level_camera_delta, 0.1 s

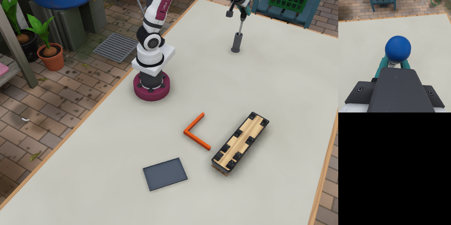R 363 771 1244, 43 76 49, 74 1 -67, 29. Camera 1764, 0 78 63, 100 -1 0

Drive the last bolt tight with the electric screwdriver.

R494486462498507501471
